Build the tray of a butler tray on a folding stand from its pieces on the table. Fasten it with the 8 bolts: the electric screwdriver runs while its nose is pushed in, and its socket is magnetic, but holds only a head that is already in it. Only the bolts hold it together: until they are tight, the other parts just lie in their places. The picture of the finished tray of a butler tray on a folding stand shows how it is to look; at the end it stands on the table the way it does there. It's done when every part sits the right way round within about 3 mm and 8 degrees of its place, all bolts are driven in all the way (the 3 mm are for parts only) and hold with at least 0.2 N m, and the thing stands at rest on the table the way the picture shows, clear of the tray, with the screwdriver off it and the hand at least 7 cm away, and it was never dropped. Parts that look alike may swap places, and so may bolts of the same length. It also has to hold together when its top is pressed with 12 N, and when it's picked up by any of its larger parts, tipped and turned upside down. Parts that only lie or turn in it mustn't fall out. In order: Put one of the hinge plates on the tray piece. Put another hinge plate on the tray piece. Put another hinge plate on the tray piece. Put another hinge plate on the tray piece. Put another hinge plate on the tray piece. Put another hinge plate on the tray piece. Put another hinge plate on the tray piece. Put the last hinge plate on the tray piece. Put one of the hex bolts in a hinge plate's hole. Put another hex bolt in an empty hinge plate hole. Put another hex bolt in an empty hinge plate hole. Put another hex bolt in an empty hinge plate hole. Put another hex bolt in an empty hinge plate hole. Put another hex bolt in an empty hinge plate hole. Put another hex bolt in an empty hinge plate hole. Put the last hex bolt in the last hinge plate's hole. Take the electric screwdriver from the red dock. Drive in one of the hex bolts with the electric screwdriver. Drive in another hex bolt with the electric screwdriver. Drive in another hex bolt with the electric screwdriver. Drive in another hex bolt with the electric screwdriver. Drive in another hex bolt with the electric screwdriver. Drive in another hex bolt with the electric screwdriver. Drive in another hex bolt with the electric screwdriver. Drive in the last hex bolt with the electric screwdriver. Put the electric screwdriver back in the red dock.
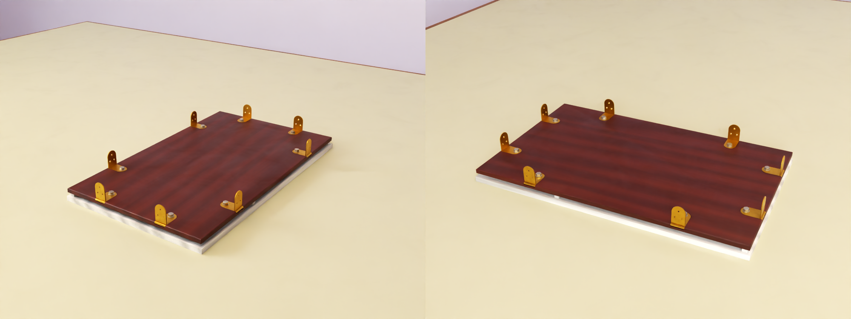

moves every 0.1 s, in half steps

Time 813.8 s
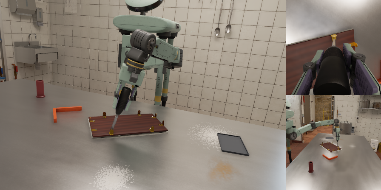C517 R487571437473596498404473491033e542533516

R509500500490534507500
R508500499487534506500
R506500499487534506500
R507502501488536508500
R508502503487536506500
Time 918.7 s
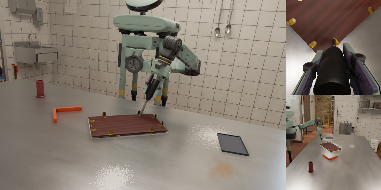C517 R517573489467593483413476542033e582551570

R505502502486534498500
R506502504486534498500
R503500503485534496500
R501500502487532495500
R497498499492524492500
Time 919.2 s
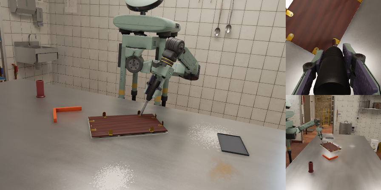C517 R518573490463591481430486570033e582558570

R495496498497516493500
R490494498500508491500
R488492497503502488500
R483492492508502483500
R481492487511500480500
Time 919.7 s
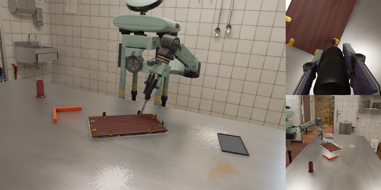C517 R515572489471595485434492575033e580552564

R481494482515500480500
R482494480516500482500e472434447
R484496479519502483500e468422453
R484496479518502486500
R489498485512500488500
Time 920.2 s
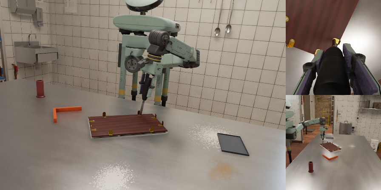C517 R510571483487599501434490575033e573535550

R494498492506500493500
R498500496
hold
R500502500499500498500
hold
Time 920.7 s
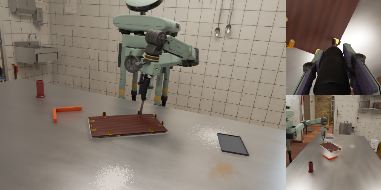C517 R509571482489599504434490574033e571533547

R495502502498500495500
R488500508493500490500
R483502512491500484500
R483502512491500484500
R490502507
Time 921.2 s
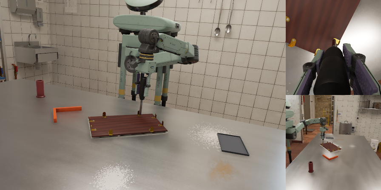C517 R506570484499600498433501574033e570529548

hold
hold
hold
hold
hold
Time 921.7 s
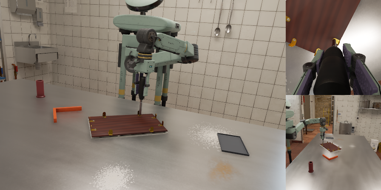C517 R506570485500600497433502574033e570529547

hold
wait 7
R501504502
R499506503502500499500
hold
R498508501
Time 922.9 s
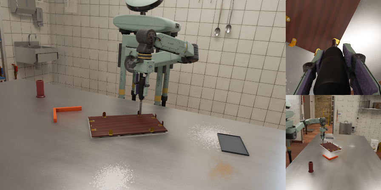C517 R506571485500600497433502574033e569529547

R498510501
hold
R500510500
hold
hold
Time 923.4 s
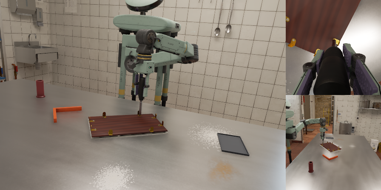C517 R506571485500600498433502574033e569529547

R500510500
hold
R500512500
hold
hold
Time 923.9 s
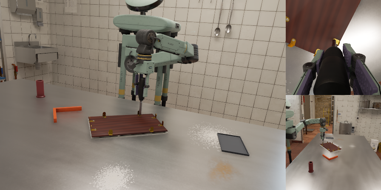C517 R506572484500600498433502574033e569529547

R500512500
hold
hold
hold
hold
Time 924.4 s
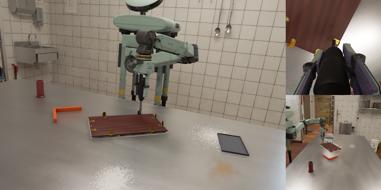C517 R506572484500600498433502574033e569529547

hold
hold
hold
hold
hold
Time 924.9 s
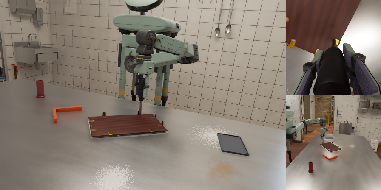C517 R506572484500600498433502574033e569529547

hold
hold
R500510500500500500500
hold
hold
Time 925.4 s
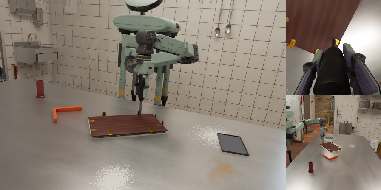C517 R506572485501600497433502574033e569529547

hold
hold
hold
hold
hold
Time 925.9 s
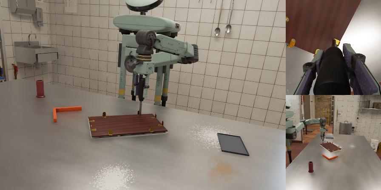C517 R506572485501600498433502574033e569529547

hold
R500508500
hold
hold
hold
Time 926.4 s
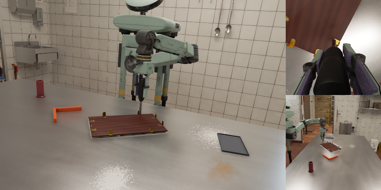C517 R506572485501600497433502574033e569529547

hold
hold
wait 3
R500502500
R502496499
R506496504498500505500
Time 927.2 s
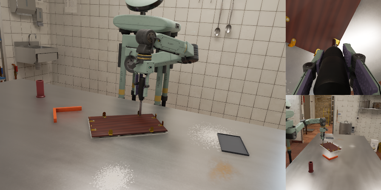C517 R506571485500600498433502574033e569529547

R510500509493500510500
R515502513489500514500
R520502515487500519500
R523504518484502523500
R524506520484500523500
